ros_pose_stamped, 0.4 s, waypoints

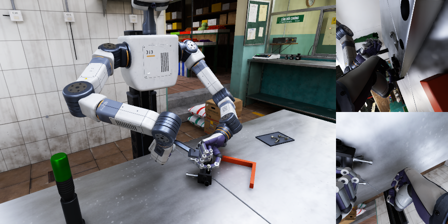R 474 -143 73, -60 71 -37, -15 -56 -81, 1, tips 18 35 106, 19 59 108, 7 43 74, -10 40 66, -21 39 60. L 610 -74 42, 74 -50 -45, 56 83 0, 0, tips 18 -39 106, 19 -55 107, 6 -45 63, -10 -43 56, -22 -42 51. Camera 1041 -486 474, -81 48 -35, 51 86 -2
right_pose: {position: {x: 0.4742, y: -0.1433, z: 0.0728}, orientation: {x: -0.825, y: -0.083, z: 0.317, w: 0.461}}
right_gripper: {position: 0.0009}
right_thumb: {thumb_x: 0.0175, thumb_y: 0.0351, thumb_z: 0.1061}
right_index: {index_x: 0.0185, index_y: 0.0587, index_z: 0.1076}
right_middle: {middle_x: 0.0067, middle_y: 0.0432, middle_z: 0.0736}
right_ring: {ring_x: -0.0096, ring_y: 0.0402, ring_z: 0.0657}
right_little: {little_x: -0.0214, little_y: 0.0391, little_z: 0.0598}
left_pose: {position: {x: 0.6102, y: -0.0739, z: 0.0424}, orientation: {x: 0.251, y: 0.813, z: -0.155, w: 0.501}}
left_gripper: {position: 0.0000}
left_thumb: {thumb_x: 0.0176, thumb_y: -0.0392, thumb_z: 0.1057}
left_index: {index_x: 0.0188, index_y: -0.0546, index_z: 0.1070}
left_middle: {middle_x: 0.0064, middle_y: -0.0448, middle_z: 0.0626}
left_ring: {ring_x: -0.0105, ring_y: -0.0427, ring_z: 0.0557}
left_little: {little_x: -0.0219, little_y: -0.0422, little_z: 0.0510}

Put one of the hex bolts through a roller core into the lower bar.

right_thumb: {thumb_x: 0.0175, thumb_y: 0.0352, thumb_z: 0.1059}
right_middle: {middle_x: 0.0066, middle_y: 0.0434, middle_z: 0.0736}
right_ring: {ring_x: -0.0096, ring_y: 0.0402, ring_z: 0.0654}
right_little: {little_x: -0.0213, little_y: 0.0390, little_z: 0.0594}
left_pose: {position: {x: 0.6078, y: -0.0725, z: 0.0419}, orientation: {x: 0.246, y: 0.798, z: -0.163, w: 0.525}}
left_gripper: {position: 0.0003}
left_thumb: {thumb_x: 0.0173, thumb_y: -0.0424, thumb_z: 0.1040}
left_index: {index_x: 0.0192, index_y: -0.0498, index_z: 0.1040}
left_ring: {ring_x: -0.0107, ring_y: -0.0430, ring_z: 0.0553}
left_little: {little_x: -0.0215, little_y: -0.0421, little_z: 0.0510}
